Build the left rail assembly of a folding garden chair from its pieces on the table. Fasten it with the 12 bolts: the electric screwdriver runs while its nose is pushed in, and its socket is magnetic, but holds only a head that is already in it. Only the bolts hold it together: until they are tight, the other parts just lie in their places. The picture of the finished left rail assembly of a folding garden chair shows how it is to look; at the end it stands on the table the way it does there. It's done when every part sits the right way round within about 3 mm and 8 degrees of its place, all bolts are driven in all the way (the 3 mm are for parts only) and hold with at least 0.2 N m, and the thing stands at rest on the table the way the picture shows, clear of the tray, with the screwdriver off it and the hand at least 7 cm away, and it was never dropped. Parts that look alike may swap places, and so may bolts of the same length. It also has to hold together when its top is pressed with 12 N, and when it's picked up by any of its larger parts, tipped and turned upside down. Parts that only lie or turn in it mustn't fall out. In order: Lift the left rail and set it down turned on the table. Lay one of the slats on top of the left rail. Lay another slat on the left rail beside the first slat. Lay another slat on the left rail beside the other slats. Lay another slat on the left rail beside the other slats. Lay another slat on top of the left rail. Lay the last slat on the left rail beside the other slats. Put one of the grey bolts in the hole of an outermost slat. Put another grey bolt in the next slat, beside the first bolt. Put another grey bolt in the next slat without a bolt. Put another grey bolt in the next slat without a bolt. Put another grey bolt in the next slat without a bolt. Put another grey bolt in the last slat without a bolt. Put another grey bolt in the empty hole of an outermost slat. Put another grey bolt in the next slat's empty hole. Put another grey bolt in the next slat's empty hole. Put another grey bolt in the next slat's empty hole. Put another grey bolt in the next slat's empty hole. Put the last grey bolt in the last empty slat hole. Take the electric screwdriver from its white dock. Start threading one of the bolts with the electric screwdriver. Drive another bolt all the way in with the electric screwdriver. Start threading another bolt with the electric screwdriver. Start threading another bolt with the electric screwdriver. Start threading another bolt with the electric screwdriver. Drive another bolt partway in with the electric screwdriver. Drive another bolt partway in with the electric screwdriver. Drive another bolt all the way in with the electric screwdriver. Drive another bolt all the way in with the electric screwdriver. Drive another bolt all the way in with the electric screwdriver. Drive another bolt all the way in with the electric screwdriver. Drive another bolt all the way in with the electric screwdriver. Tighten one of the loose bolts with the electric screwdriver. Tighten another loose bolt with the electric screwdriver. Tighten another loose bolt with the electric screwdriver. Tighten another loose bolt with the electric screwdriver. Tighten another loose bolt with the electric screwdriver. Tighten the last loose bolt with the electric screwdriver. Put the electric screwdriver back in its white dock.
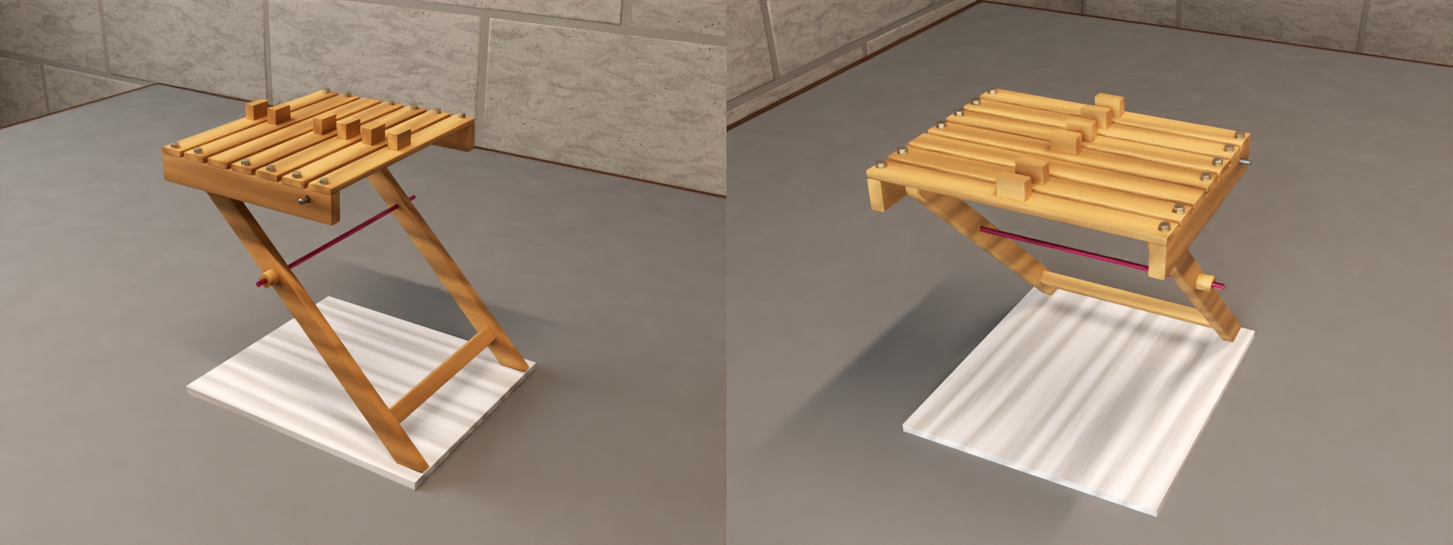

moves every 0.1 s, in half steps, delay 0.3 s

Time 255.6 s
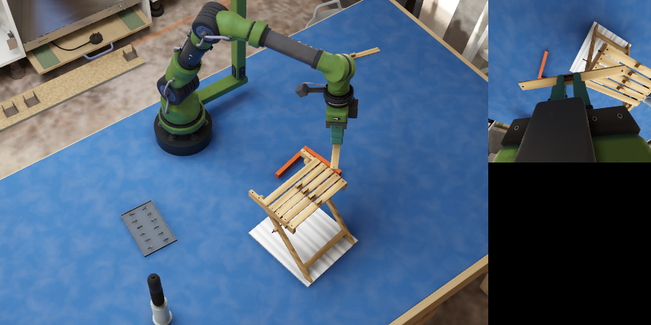C554 R559837509509599490478492403017e485775548

R414522457511548504500
R431534467509538505500
R456538480506524504500
R481532491503512501500
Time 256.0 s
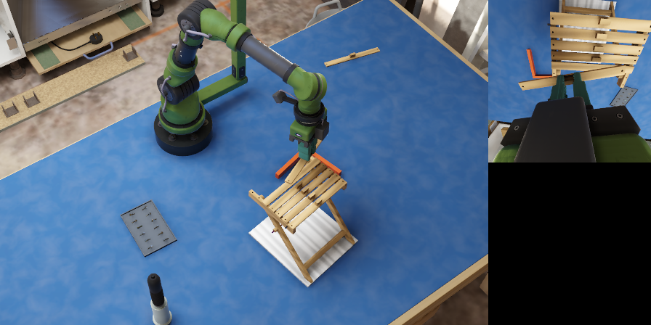C554 R540837497504600496443499418017e478773548

R495520498
hold
hold
hold
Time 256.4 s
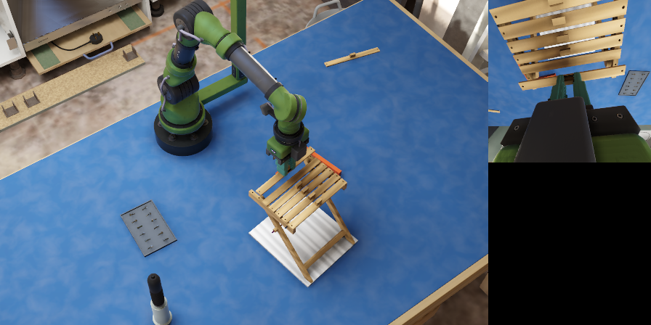C554 R529844492501600500428501431017e476773547

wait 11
R500502500
R500508500501500502500
R500516500
R500518500
